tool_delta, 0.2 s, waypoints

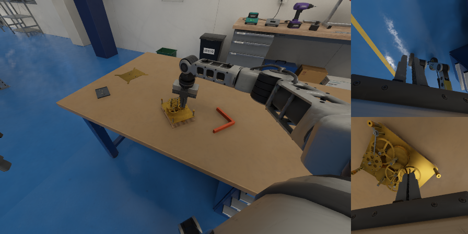R 38 426 514, -7 100 4, 96 8 -28, 2. L -431 312 139, 0 100 0, 91 0 40, 12. Base. Head -25 45. Camera 510, 0 71 71, 100 0 0

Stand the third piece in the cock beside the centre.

R501500503501499500498 B500500500 E501500
